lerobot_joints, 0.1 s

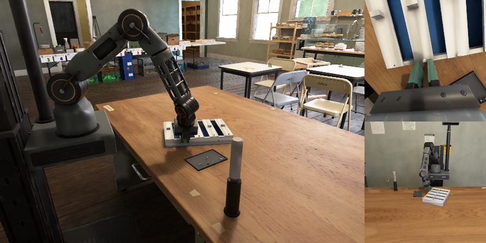R joints 19 45 111 49 36 -133, 477 -57 49, 13 42 -90, 95 -32 -1, 13. Torso joints 510. Base. Camera 103 -921 514, 36 85 -38, 92 -39 -2
{"j1.pos": 19.0, "j2.pos": 44.8, "j3.pos": 111.0, "j4.pos": 48.9, "j5.pos": 35.8, "j6.pos": -133.3, "grip.pos": 14, "t1.pos": 510.1, "forward.pos": 0.0, "left.pos": 0.0, "turn_left.pos": 0.0}

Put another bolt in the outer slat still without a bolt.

{"j1.pos": 18.3, "j2.pos": 41.9, "j3.pos": 111.1, "j4.pos": 41.3, "j5.pos": 35.7, "j6.pos": -124.2, "grip.pos": 14, "t1.pos": 510.1, "forward.pos": 0.2, "left.pos": 0.0, "turn_left.pos": 0.0}
